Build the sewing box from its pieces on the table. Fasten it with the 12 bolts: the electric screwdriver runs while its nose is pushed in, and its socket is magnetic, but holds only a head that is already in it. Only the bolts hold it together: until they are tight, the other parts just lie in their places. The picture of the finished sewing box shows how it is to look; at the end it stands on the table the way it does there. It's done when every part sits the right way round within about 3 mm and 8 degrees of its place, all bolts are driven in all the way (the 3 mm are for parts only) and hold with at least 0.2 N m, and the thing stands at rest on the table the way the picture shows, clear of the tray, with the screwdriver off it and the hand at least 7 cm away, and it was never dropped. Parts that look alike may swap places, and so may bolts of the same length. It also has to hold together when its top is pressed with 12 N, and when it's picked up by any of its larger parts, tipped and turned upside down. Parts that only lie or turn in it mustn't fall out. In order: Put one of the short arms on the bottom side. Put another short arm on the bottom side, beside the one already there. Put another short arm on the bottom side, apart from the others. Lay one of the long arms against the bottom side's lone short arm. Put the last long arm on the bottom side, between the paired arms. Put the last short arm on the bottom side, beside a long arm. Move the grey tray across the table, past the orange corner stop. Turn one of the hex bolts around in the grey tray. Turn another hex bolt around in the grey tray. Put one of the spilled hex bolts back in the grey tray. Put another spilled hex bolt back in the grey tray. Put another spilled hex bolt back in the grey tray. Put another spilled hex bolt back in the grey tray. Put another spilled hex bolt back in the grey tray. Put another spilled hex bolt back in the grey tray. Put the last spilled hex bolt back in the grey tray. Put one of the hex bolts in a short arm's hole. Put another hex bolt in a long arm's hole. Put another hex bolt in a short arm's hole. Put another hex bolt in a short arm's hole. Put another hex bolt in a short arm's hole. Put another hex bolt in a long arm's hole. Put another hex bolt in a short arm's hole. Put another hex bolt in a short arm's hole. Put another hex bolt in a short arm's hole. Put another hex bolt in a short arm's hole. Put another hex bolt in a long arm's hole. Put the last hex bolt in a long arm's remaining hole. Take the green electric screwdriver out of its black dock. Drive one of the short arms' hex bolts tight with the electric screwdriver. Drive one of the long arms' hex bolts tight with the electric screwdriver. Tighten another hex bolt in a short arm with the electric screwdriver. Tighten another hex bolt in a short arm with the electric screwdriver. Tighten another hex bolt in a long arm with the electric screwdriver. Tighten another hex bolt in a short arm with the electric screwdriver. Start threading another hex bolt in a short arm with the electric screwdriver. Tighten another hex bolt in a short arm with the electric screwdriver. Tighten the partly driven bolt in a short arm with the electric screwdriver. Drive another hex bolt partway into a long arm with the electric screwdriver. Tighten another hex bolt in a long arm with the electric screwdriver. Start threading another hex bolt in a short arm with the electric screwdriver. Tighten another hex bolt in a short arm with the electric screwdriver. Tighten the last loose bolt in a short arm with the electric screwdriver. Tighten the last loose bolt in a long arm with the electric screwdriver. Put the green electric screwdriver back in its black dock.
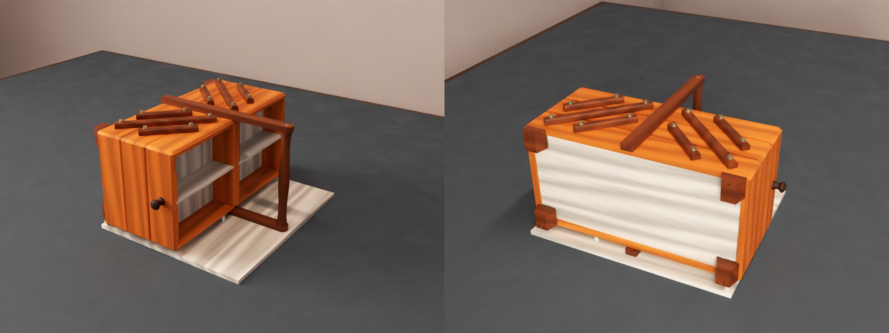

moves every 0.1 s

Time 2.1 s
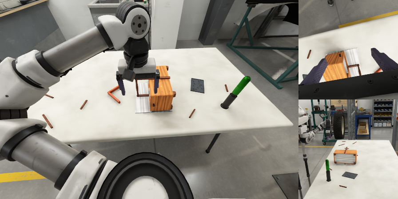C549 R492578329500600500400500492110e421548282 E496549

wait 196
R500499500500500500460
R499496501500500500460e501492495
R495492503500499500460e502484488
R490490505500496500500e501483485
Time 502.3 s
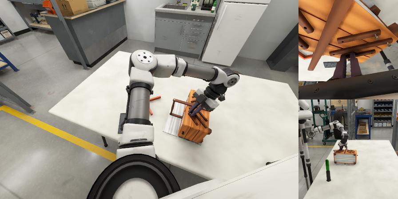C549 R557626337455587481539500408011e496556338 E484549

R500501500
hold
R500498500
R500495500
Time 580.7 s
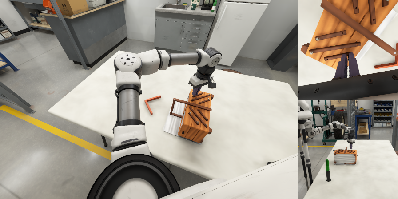C549 R569622368500600500408500461006e484557338 E484549

R501503501502500501500
R501502500507500503500
R501502500512500505500
R500501499515500507500
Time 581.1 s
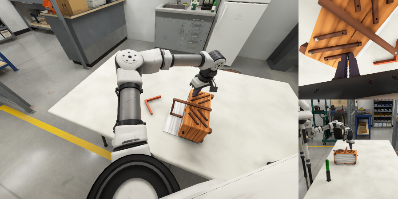C549 R569622369495599511408500460006e485555337 E484549

R500501499516500507500
R501501499517501507500
R501501499517501507500e512490498
R500501498516500507500e512498500
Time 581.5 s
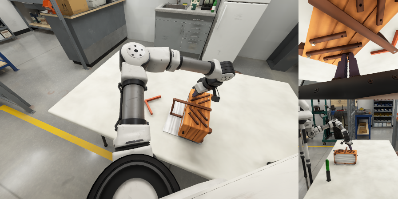C549 R569623368485593535408500461006e489549336 E484549

R501501497515500506500
R500501498510500504500
hold
hold
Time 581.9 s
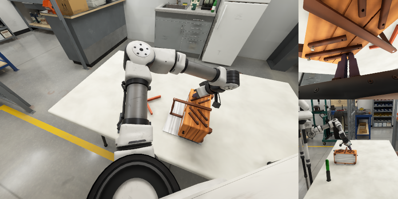C549 R569623367481587545408500461006e493548336 E484549

hold
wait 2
R501501500
R501502500
R501503499
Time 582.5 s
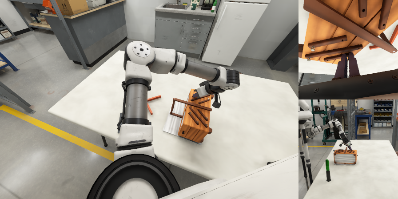C549 R569623367481587545408500461006e493548336 E484549

R500504499
R500503500
R500502501
hold
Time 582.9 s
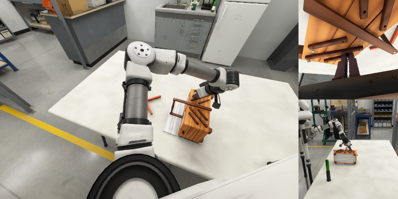C549 R569624368481587545408500461006e494548336 E484549

R499502500
R498502499
R499502498
R500502498
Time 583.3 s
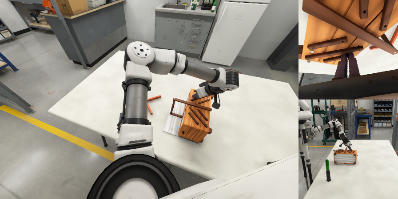C549 R569624368481587546408500461006e493548336 E484549

R501502498
hold
R502502499
R501502500
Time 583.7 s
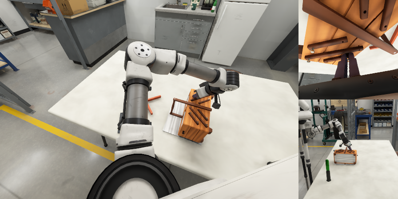C549 R569624368481587546408500461006e494548336 E484549

hold
R500502500
R499502499
R500502499
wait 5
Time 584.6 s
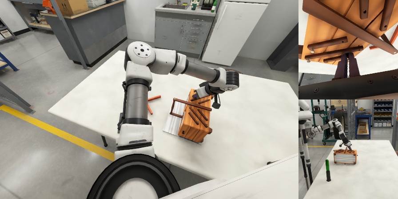C549 R569624368481587546408500461006e494548336 E484549

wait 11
R500502499499500500505
hold
hold
hold
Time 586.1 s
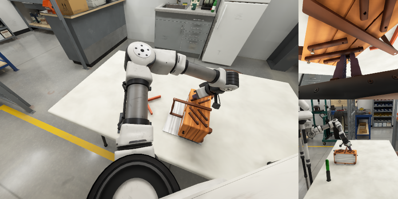C549 R569624367481587545408500461011e494548336 E484549

hold
R500497500
R500494500
R500490501500500500504
R499488501
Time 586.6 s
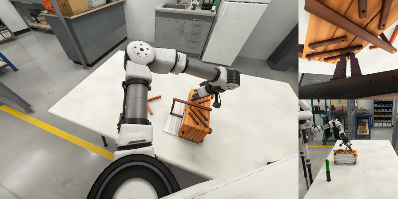C549 R569622367481587545408500461011e493547336 E484549

R494486500499499500500e491502500
R487486499e482509502
R476488498496497498504
R467490498493495497497
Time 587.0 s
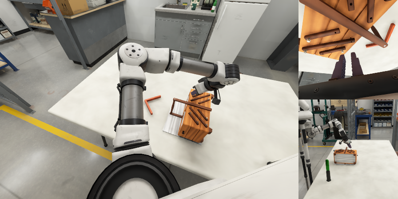C549 R564617367481589542409500459015e486549336 E484549

R460493497490493495500
R456495497487492493500
R454498498485490492507
R454500498485490492500e451516486
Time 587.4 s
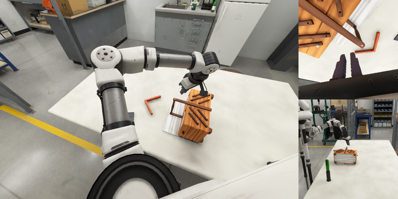C549 R547615366486596524414500449012e467550331 E484549

R454502497486490491500
R454503497486490491500
R455504497486490490500e457510477
R456506497486490490500
